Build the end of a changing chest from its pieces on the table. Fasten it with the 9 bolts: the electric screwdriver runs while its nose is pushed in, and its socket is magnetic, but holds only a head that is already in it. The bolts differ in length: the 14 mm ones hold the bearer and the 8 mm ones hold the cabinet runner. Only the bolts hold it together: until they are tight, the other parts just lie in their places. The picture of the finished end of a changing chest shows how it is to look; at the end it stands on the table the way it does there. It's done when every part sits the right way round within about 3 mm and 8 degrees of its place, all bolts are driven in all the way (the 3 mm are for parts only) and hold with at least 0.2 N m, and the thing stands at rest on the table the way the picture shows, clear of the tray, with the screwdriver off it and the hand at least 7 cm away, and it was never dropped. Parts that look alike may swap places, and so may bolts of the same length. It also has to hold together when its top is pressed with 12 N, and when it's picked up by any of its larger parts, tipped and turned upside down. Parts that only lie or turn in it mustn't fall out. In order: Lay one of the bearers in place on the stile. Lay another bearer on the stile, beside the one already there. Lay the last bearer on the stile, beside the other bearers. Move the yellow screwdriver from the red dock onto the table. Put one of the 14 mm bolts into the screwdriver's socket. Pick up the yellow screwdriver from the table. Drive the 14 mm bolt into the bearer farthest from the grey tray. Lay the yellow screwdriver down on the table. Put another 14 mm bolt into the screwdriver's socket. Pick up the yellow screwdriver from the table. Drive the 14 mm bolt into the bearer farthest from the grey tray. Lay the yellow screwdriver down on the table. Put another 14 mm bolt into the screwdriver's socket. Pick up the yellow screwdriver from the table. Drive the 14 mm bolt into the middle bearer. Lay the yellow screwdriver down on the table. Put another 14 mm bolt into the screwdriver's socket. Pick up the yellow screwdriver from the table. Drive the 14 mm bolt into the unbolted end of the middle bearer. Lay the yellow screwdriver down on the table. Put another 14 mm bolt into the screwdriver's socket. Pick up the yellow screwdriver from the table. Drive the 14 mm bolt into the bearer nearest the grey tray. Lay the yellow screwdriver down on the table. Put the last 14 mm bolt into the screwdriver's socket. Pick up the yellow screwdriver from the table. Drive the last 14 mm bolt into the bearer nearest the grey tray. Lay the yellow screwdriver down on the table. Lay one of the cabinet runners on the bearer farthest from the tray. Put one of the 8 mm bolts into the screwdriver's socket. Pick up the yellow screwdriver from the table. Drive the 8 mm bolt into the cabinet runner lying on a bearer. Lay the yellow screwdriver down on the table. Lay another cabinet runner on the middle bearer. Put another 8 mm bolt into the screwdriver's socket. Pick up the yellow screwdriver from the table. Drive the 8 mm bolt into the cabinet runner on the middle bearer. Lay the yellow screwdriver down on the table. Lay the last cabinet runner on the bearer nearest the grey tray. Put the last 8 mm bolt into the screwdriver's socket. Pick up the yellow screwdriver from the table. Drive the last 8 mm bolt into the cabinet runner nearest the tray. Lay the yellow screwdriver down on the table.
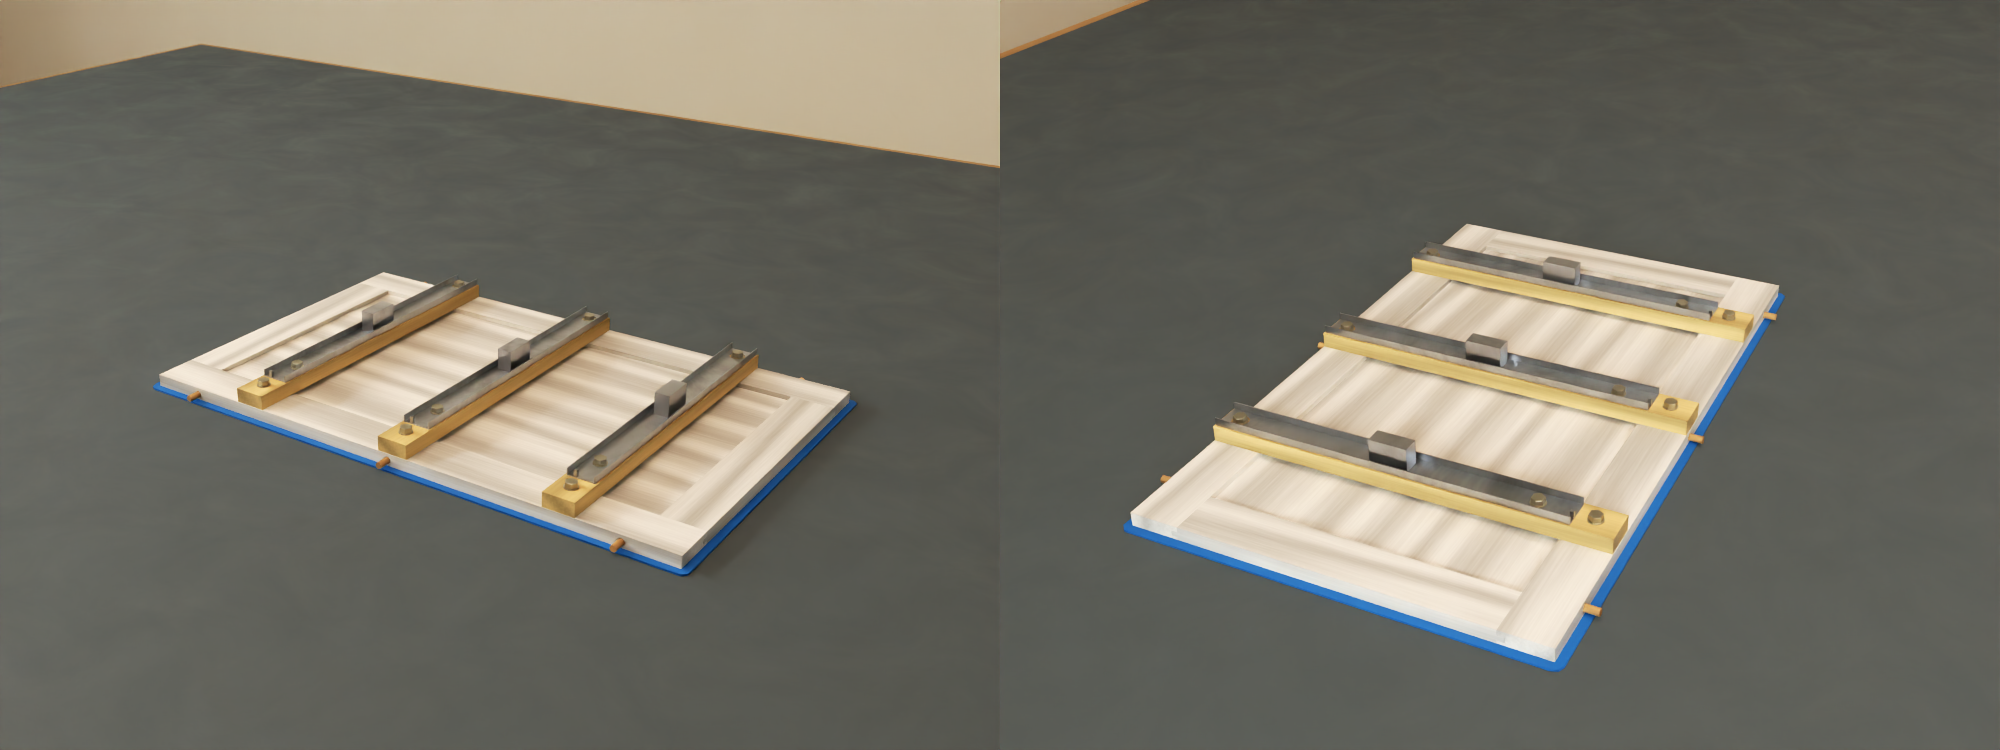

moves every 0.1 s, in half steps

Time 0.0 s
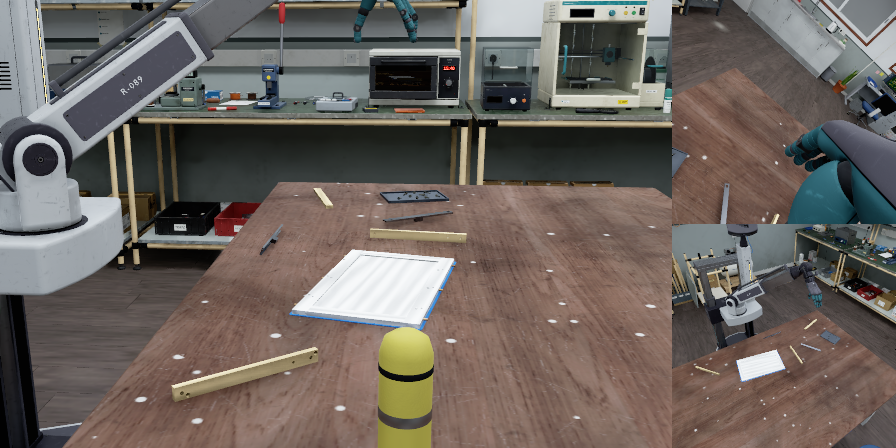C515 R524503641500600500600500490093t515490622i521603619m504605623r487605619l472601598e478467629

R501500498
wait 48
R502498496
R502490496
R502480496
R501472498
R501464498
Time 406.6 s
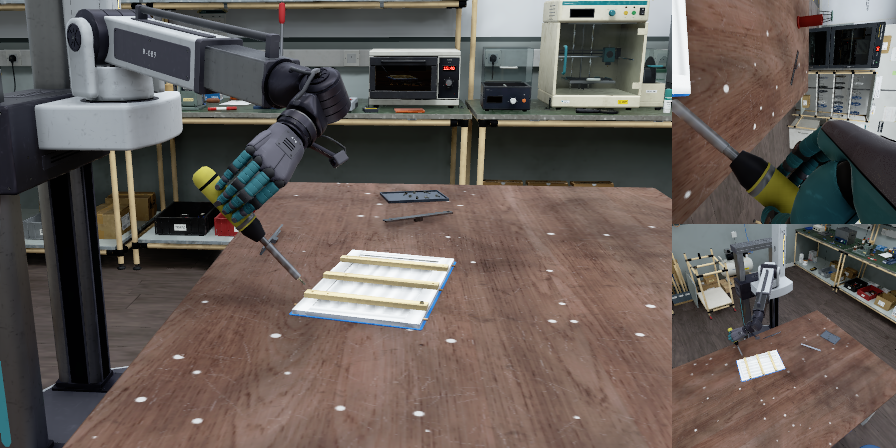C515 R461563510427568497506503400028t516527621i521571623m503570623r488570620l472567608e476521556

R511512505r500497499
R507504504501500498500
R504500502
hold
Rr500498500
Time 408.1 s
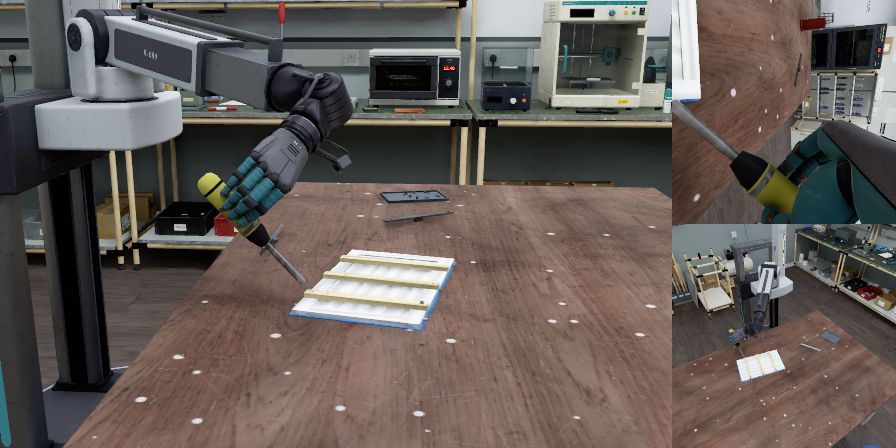C515 R463565511428569497507503400028t516527621i521571623m503570623r488570620l472567608e477523557

hold
hold
Rr500498500
hold
hold
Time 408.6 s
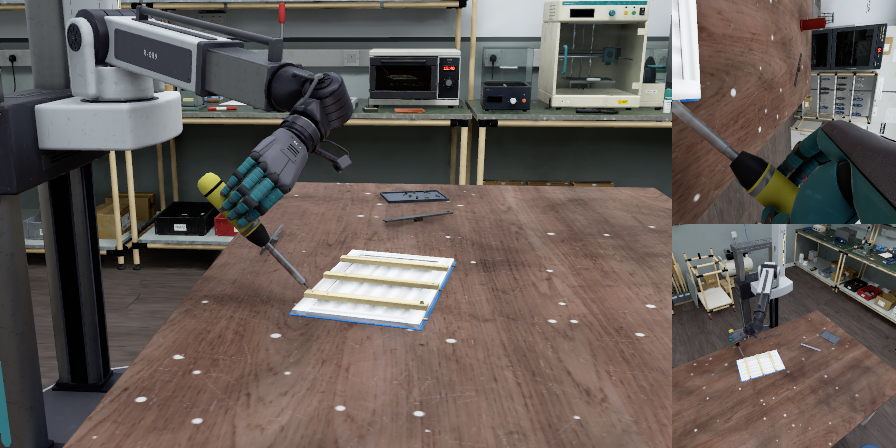C515 R463565511428569497507503400028t516527621i521571623m503570623r487570620l472567608e477523557

hold
R507500504r501497499
R510500507
R508500506
R504502502r500498500
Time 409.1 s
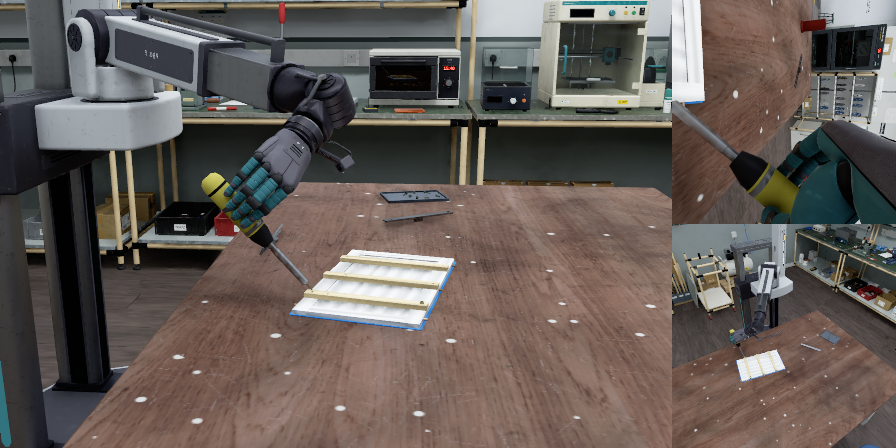C515 R464565512428569497507503400028t516527621i521571623m503570623r488569619l472567608e478523557

hold
R501500498
R501500498t497522492r500497499
R501500498
hold
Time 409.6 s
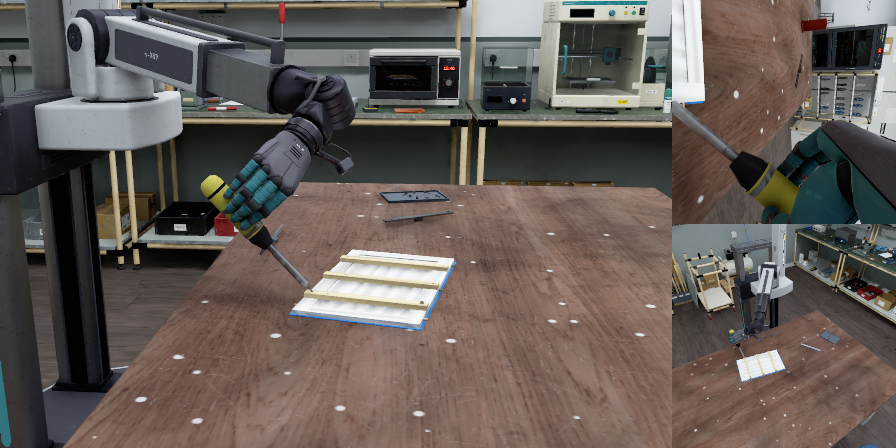C515 R464566511428569497507503400028t515527621i521571623m503570623r488570619l472567608e478524557

hold
R501498503t498522491r500498500
R502500505
hold
Rr500497499
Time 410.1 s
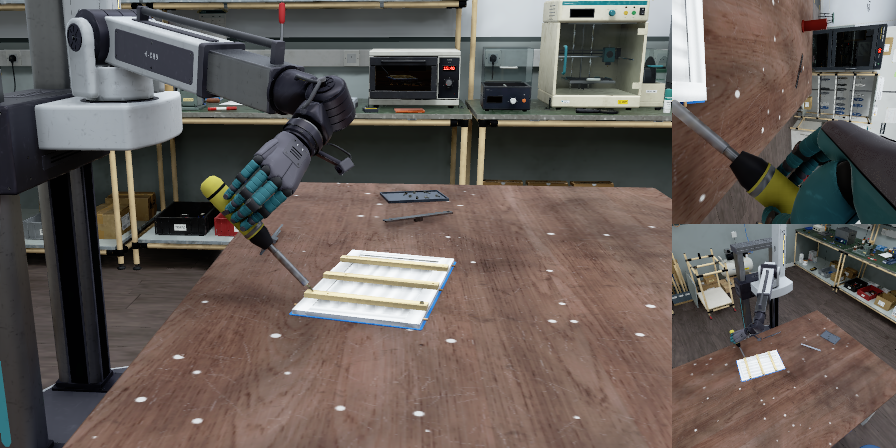C515 R464566512428569497507503400028t515527621i521571623m503570623r487570620l472567608e478524557

R503498499
Rt498522492
R501498498
hold
hold
hold
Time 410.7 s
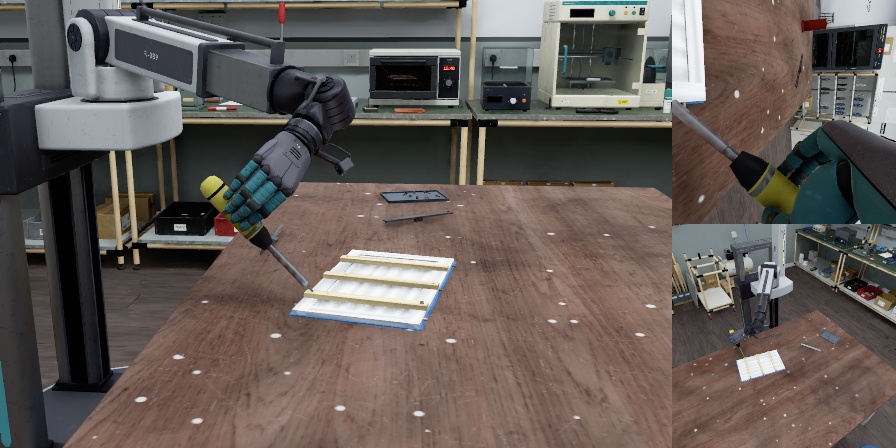C515 R463566511428569498507504400028t515527621i521571623m503570623r487570619l472567608e478524557

Rr501498500
hold
hold
Rr500497499
hold
hold
Rr500498500
hold
hold
Rr500497499
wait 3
Rr500498500
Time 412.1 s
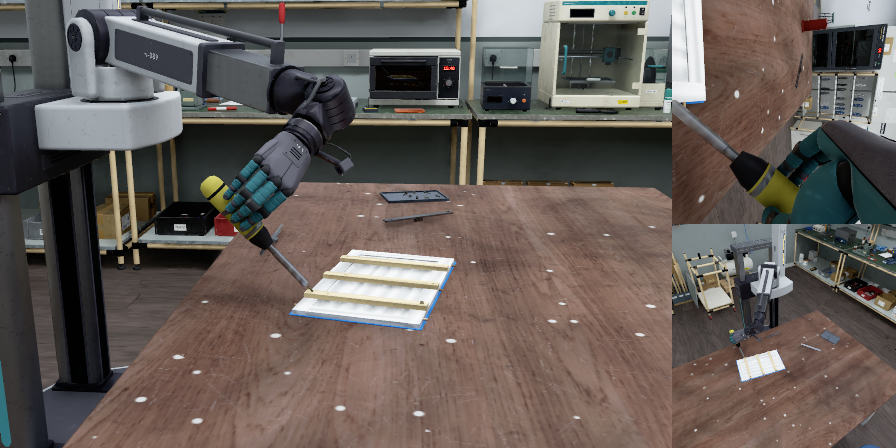C515 R464566511428569497507503400028t515527621i521571623m503570623r488570619l472567608e478524557

R502496501
R500492500
R498492499r500497499
R497492496502498501500
R499494497503498499500
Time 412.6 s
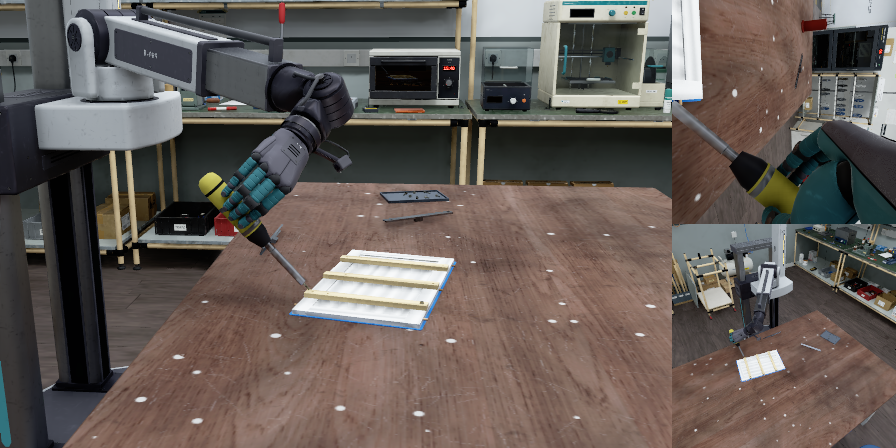C515 R463565511428569497508504400028t515527621i521571623m503570623r487570619l472567608e477523557

hold
R500496500r501498500
hold
hold
hold
Rr500497499
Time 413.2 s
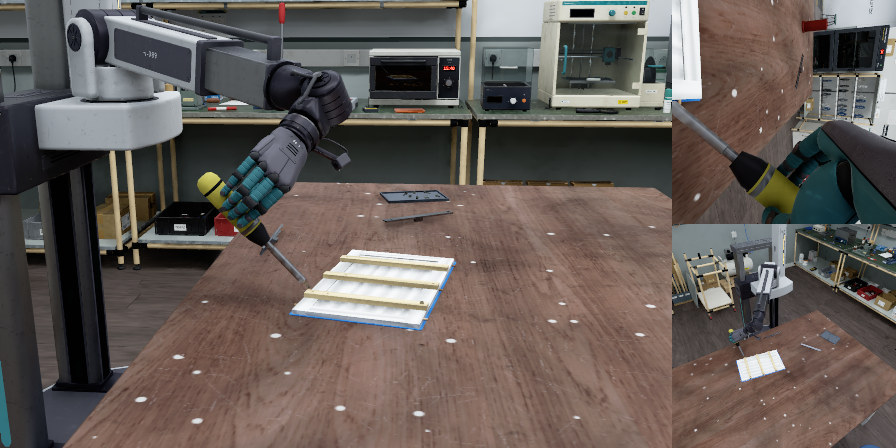C515 R463565511428569498508505400028t515527621i521571623m503570623r488570620l472567608e476522556

hold
hold
Rr500498500
Rt499522492
hold
Rr500497499
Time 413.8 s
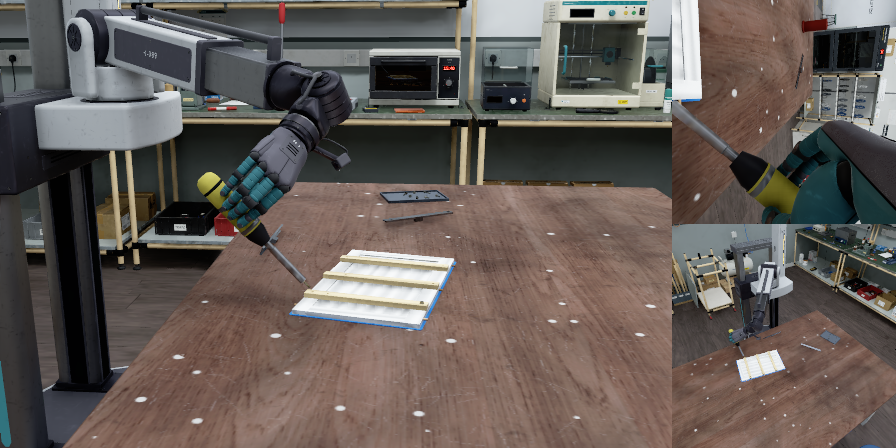C515 R463565511428569498508505400028t515527621i521571623m503570623r488570620l472567608e476522556

hold
hold
Rr500498500
hold
hold
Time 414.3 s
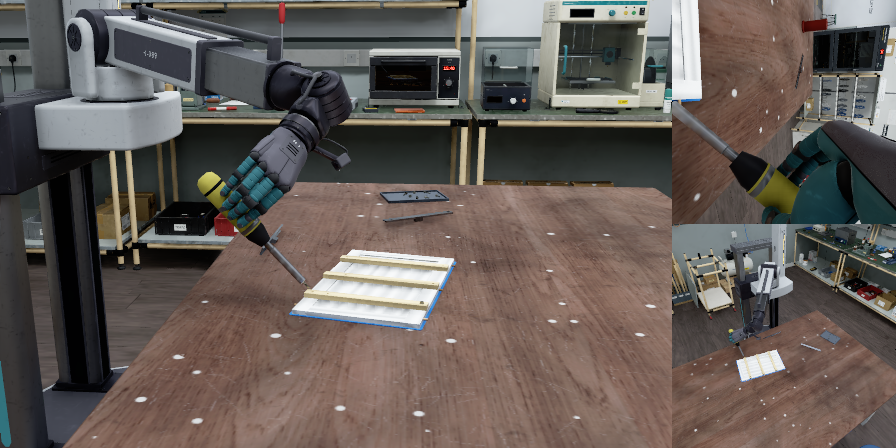C515 R463565511428569498508505400028t515527621i521571623m503570623r488570619l472567608e476522556

Rr500497499
R504500500
R509502500
R509502500r500498500
R505502498
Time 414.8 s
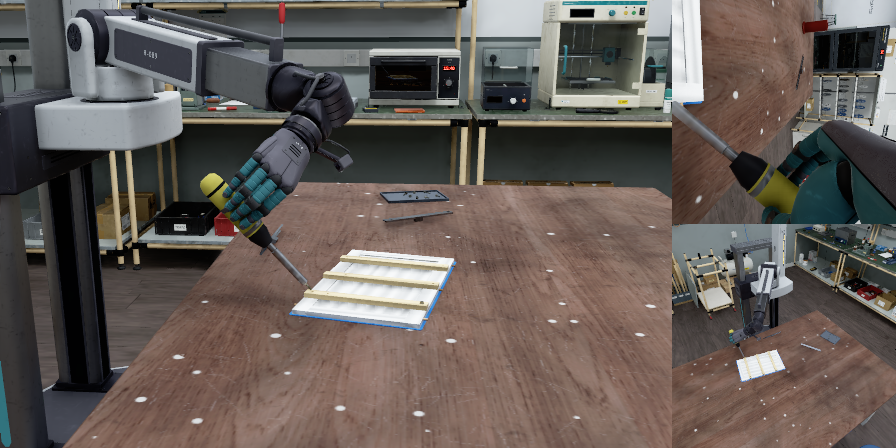C515 R464565511428569498508505400028t515527621i521571623m503570623r487570619l472567608e477523556

hold
R501500498m502486495r500497499
R501500498
R501500498m501486495
R503500499
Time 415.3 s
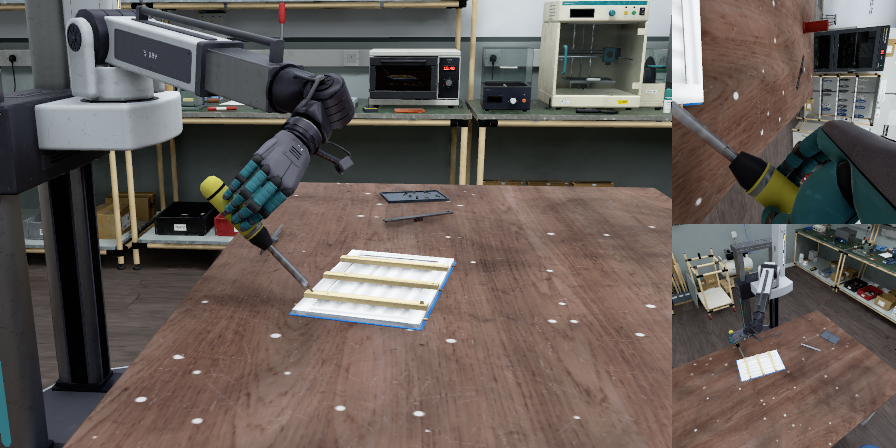C515 R464566510428569498508505400028t515527621i521571623m505570623r487570619l472567608e477523556

R503500499r500498500
R501500503
R501498507
R501498507r501497499
R503498504
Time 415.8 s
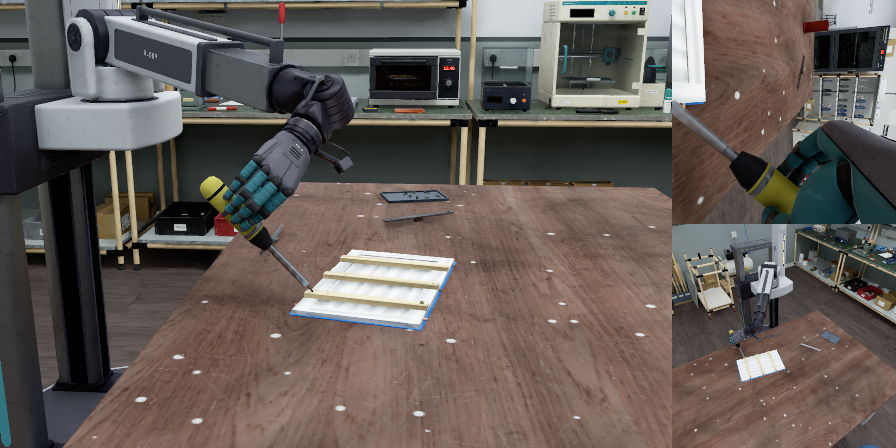C515 R463566511428569498508505400028t515527621i521571623m504570623r487570620l472567608e477523556

R503500499
Rr500498500
hold
R503498499
Rr500497499
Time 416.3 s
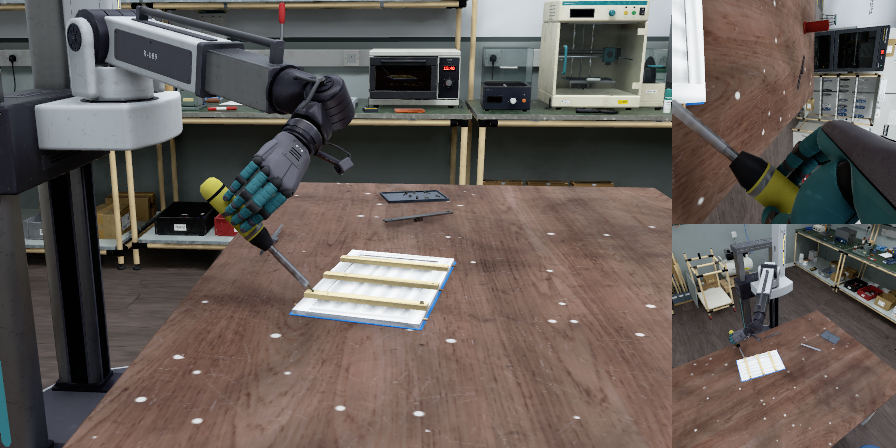C515 R464566510428569498508505400028t515527621i521571623m504570623r488570620l472567608e477524556

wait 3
Rr500498500
hold
hold
Rr500497499
hold
hold
Rr500498500
hold
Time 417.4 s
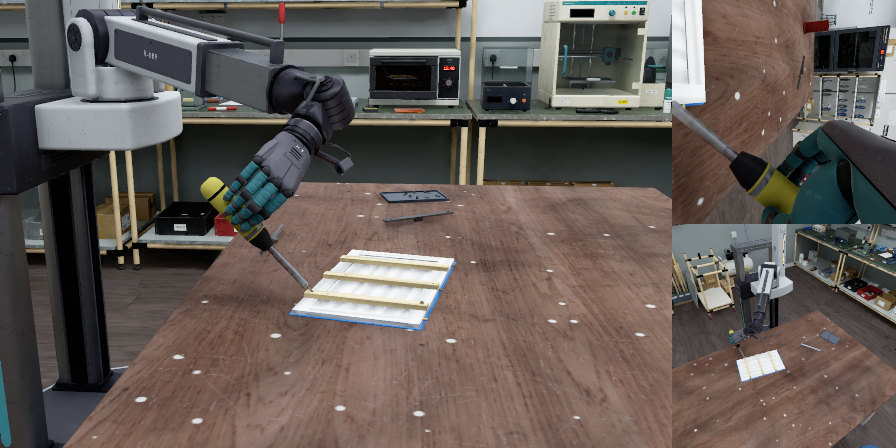C515 R464566510428569498508505400028t515527621i521571623m504570623r488570619l472567608e477524556

hold
Rr500497499
hold
R500496500
R497494501
R496490503r501498500
R498490504
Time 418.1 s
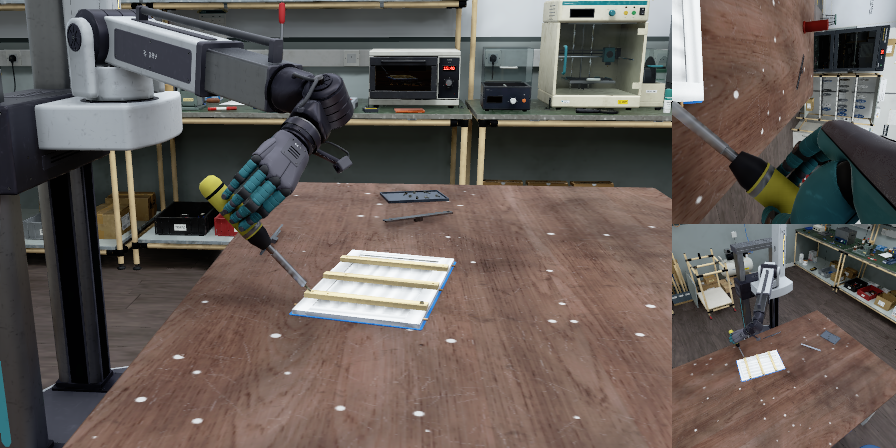C515 R463565510428569498508505400028t515527621i521571623m504570623r488570619l472567608e477523556

R498492504499500502500i499492499
hold
Rt499522492r500497499
hold
hold
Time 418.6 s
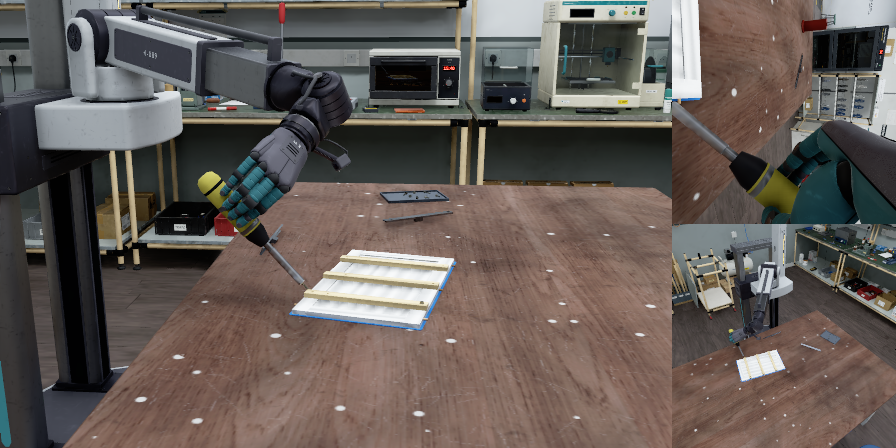C515 R462565511428569497508504400028t515527621i520571623m504570623r488570619l472567608e476522557

Rr500498500
hold
hold
hold
Rr500497499
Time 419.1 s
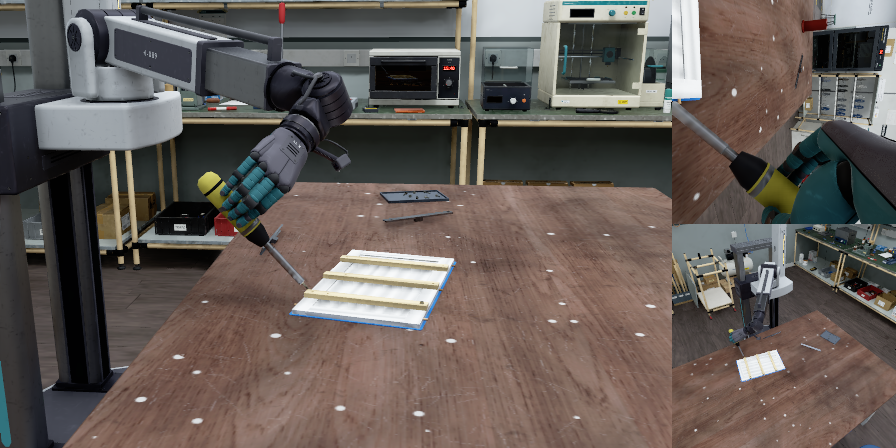C515 R462565511428569497508504400028t515527621i520571623m504570623r488570620l472567608e476522557

hold
hold
Rr500498500
hold
hold
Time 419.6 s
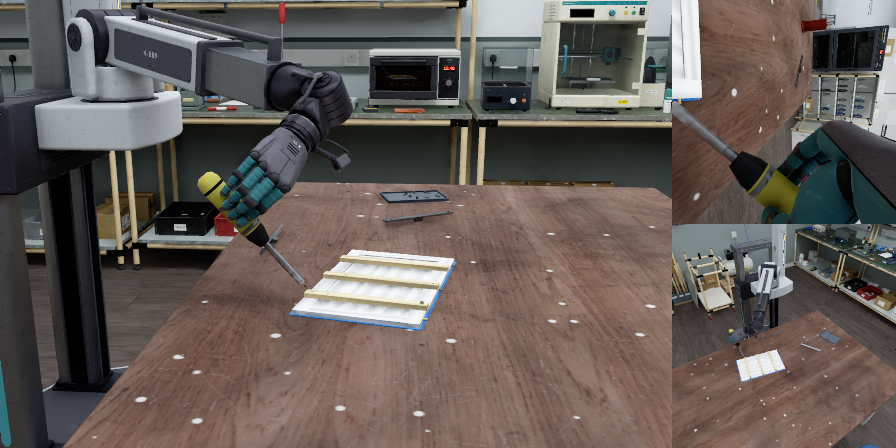C515 R462565511428569497508504400028t515527621i520571623m504570623r488570620l472567608e476522557

Rr500497499
hold
hold
Rr500498500
hold
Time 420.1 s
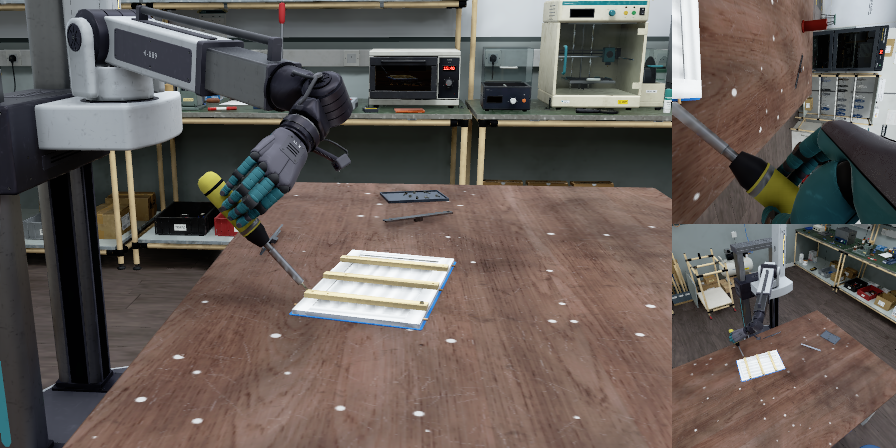C515 R462565511428569497508504400028t515527621i520571623m504570623r487570619l472567608e476522557

hold
Rr500497499
R506498501
R511498501
R511500501
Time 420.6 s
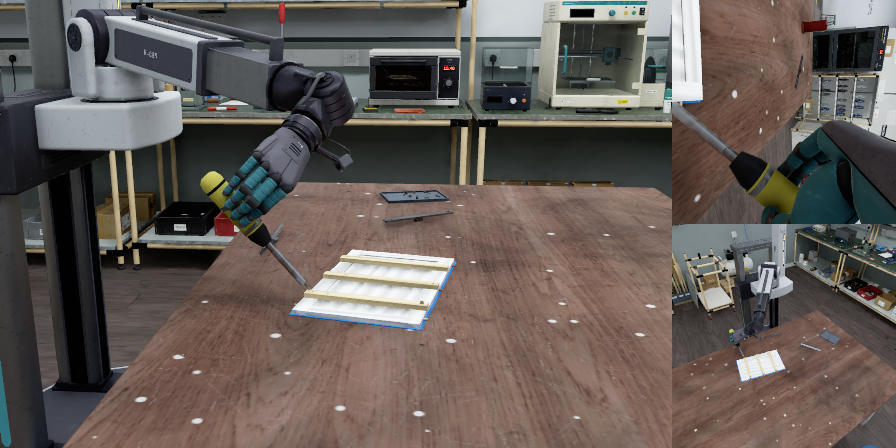C515 R464565511428569497508504400028t515527621i520571623m504570623r487569619l472567608e477522557

R507500499r501498500
R503500499
R503500499
R503502499i501492499
R502500496r500497499
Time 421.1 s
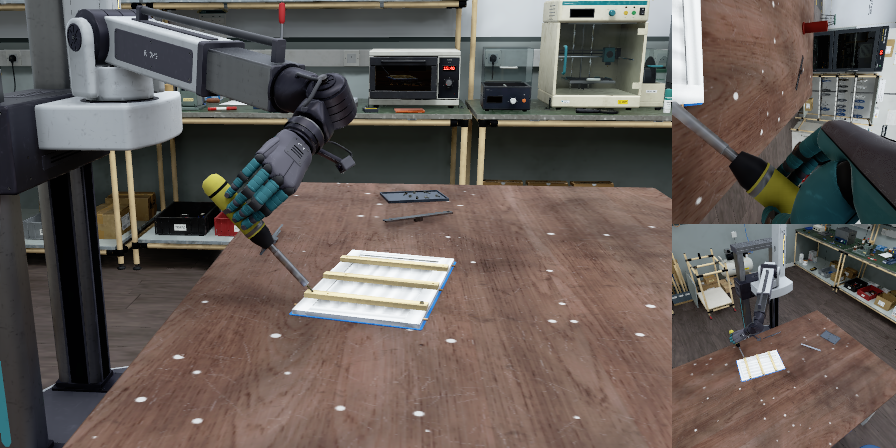C515 R464565510428569497508504400028t515527621i520571623m504570623r488570620l472567608e478523556

R502500496
hold
R503500504r500498500
R501498507
R501498507
